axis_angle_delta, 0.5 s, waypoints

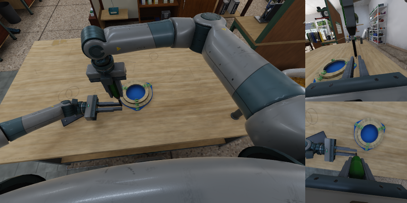R 467 120 213, 0 1 -100, 0 -100 -1, 34. L 470 131 88, 0 -99 -12, -100 0 0, 16. Camera 123 -5 707, 50 -6 -86, -11 -99 0

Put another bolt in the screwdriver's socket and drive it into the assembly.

right position: 0.0 0.0 0.7; rotation: -0.32 -0.93 -0.20 0.1; gripper: 2.4
left position: 0.0 0.0 -0.1
